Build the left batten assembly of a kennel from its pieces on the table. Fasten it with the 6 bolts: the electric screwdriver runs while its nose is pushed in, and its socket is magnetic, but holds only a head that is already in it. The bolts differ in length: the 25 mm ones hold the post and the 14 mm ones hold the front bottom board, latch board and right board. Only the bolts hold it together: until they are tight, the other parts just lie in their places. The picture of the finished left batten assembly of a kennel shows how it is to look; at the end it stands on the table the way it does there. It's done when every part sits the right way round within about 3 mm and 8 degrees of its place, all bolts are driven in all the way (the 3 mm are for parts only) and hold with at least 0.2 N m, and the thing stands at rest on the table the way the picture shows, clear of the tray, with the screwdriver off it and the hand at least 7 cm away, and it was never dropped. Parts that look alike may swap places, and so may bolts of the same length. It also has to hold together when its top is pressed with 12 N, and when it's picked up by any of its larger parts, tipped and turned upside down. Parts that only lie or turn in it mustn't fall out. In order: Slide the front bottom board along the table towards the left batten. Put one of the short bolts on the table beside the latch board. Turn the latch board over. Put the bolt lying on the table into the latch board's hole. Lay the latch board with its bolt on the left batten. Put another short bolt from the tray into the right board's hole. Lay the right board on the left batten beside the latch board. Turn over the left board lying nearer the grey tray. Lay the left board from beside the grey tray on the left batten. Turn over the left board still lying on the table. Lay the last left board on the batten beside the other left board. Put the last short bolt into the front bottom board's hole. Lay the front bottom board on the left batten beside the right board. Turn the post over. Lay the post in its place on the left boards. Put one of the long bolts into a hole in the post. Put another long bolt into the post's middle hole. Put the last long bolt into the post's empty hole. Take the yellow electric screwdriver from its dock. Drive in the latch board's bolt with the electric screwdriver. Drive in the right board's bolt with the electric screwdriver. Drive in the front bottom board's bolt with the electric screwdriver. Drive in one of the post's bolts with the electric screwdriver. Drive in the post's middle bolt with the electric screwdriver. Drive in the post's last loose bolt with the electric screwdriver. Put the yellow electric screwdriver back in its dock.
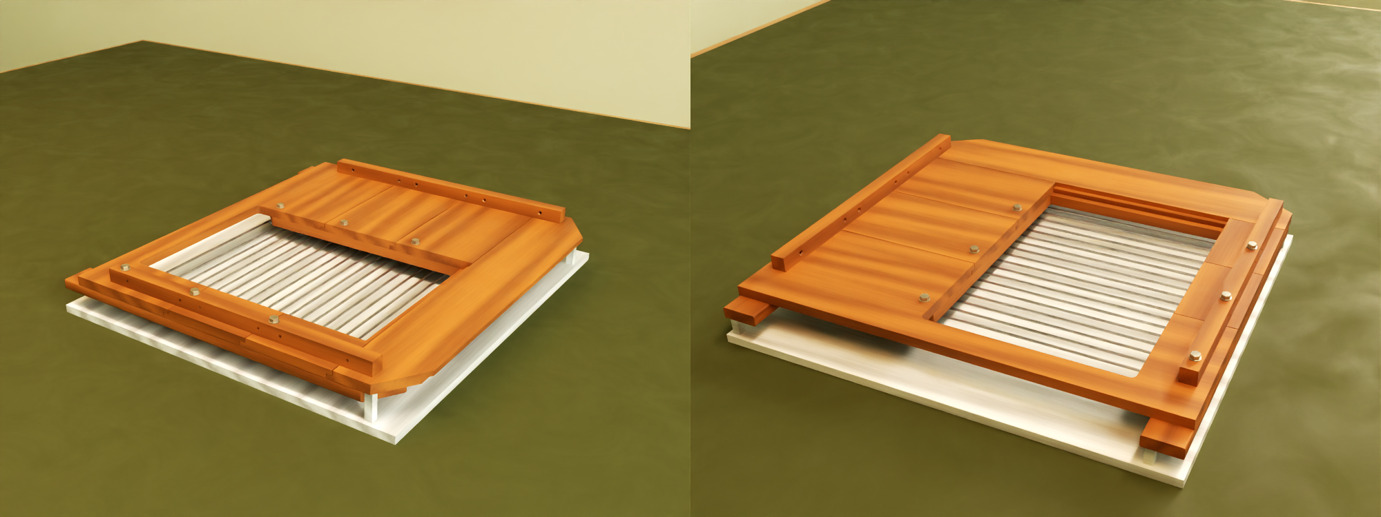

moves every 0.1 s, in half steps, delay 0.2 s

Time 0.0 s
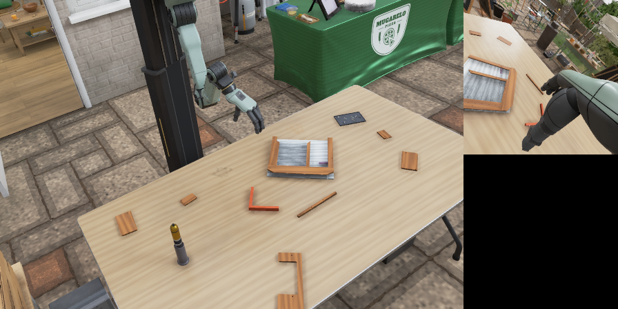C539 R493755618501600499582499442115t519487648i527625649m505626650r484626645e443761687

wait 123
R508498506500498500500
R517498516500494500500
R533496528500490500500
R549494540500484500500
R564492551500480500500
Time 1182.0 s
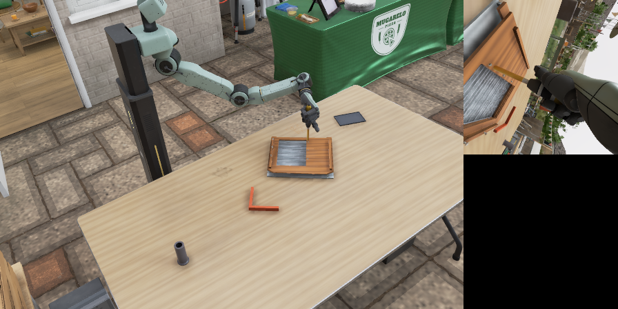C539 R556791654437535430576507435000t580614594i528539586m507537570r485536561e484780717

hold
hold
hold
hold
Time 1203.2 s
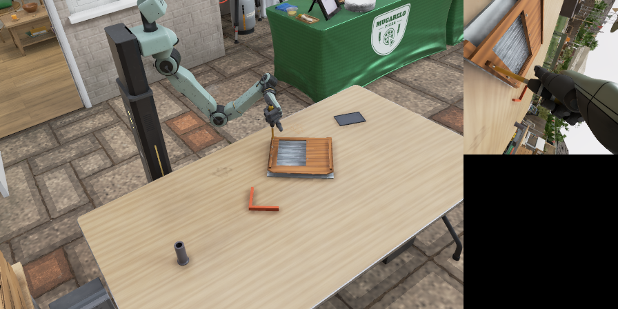C539 R512791661438538431576507435000t580614594i528539586m507537570r485536561e452812720

hold
hold
R500508500
hold
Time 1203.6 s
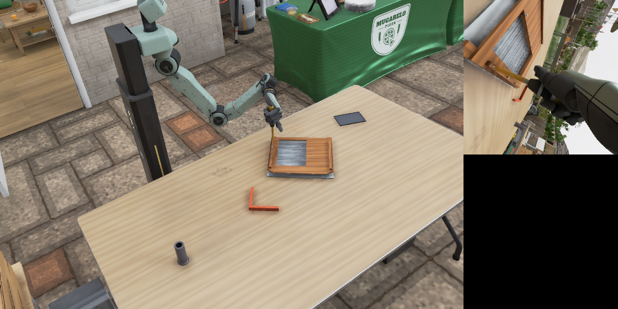C539 R512791661438538431576507435000t580614594i528539586m507537570r485536561e452812720

hold
R500508500
hold
R500508500
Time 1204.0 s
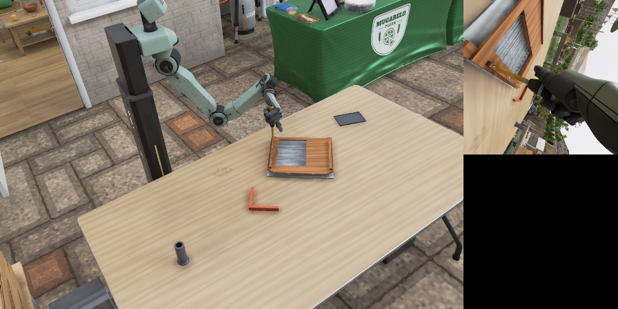C539 R512792661438538431576507435000t580614594i528539586m507537570r485536561e452812720

hold
R500508500
hold
R500510500
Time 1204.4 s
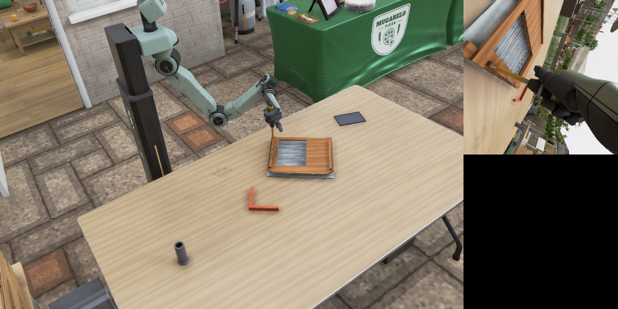C539 R512792661438538431576507435000t580614594i528539586m507537570r485536561e452812720

hold
hold
hold
hold
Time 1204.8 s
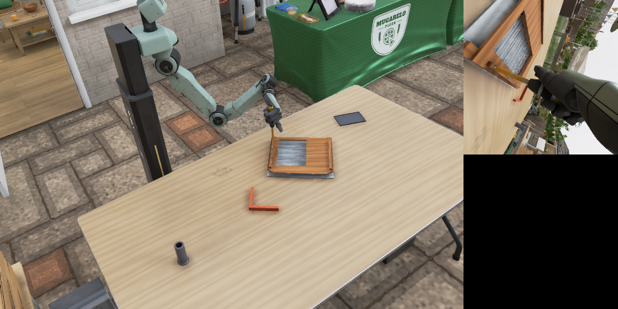C539 R512792661438538431576506435000t580614594i528539586m506537570r485536561e451812720

hold
hold
hold
R500510500
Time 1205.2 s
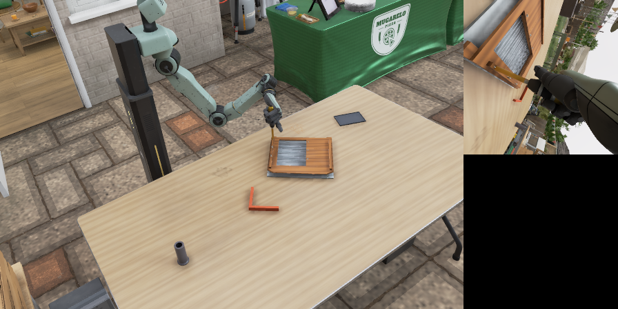C539 R512792661438538431576506435000t580614594i528539586m506537570r485536561e451812720

hold
hold
hold
hold
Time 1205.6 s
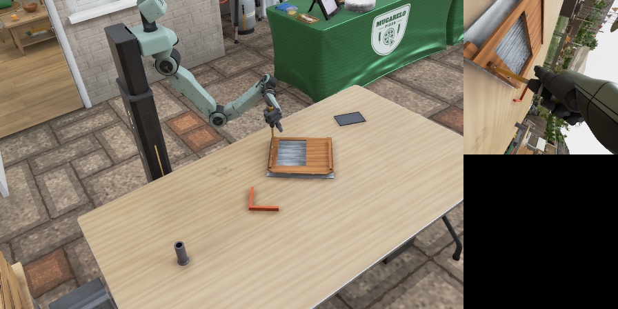C539 R512792661438538431576506435000t580614594i528539586m506537570r485536561e451812720

hold
hold
hold
hold
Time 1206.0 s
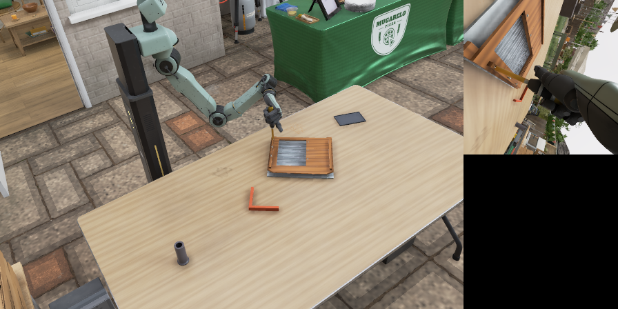C539 R512792661438538431576506435000t580614594i528539586m506537570r485536561e451812720

hold
hold
hold
R501508498
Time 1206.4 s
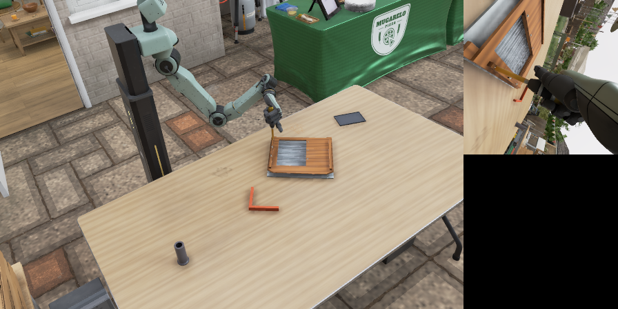C539 R512792661438538431576506435000t580614594i528539586m506537570r485536561e451812720

hold
R500508500
hold
R500508500
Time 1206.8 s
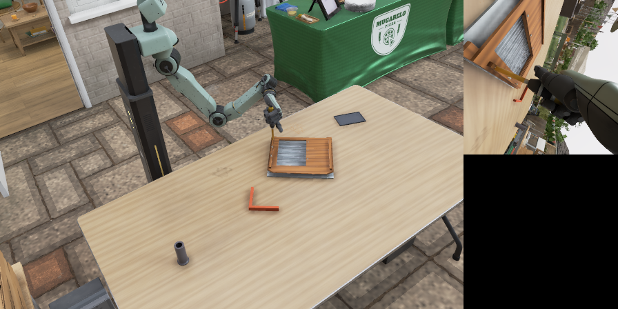C539 R512793661438538431576507435000t580614594i528539586m506537570r485536561e451812720

hold
hold
hold
R500510500
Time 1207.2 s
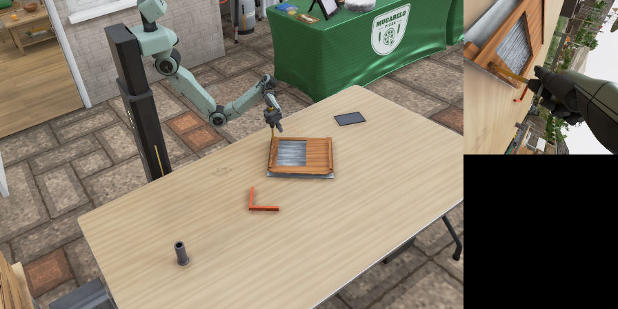C539 R512793661438538431576507435000t580614594i528539586m506537570r485536561e451812720

hold
R500508500
hold
hold
